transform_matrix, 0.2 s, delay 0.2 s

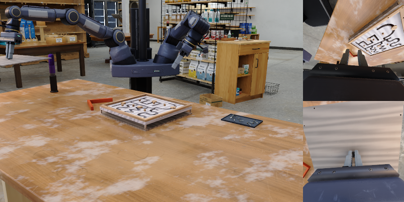R 431 -770 238, 20 -16 -97, -62 -78 0, 7. L 655 51 200, -14 -53 -84, 97 -25 0, 26. Base. Camera 2066 -328 431, -95 18 -27, 18 98 0
right matrix: 0.757 -0.622 0.202 0.431 -0.600 -0.783 -0.164 -0.770 0.260 0.003 -0.966 0.238; gripper: 0.007
left matrix: 0.214 0.967 -0.136 0.655 0.812 -0.253 -0.525 0.051 -0.543 0.002 -0.840 0.200; gripper: 0.026
base: 0.000 0.000 0.000

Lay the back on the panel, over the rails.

right matrix: 0.818 -0.529 0.226 0.433 -0.511 -0.849 -0.137 -0.719 0.265 -0.003 -0.964 0.302; gripper: 0.000
left matrix: 0.214 0.967 -0.136 0.655 0.812 -0.253 -0.526 0.052 -0.543 0.002 -0.840 0.200
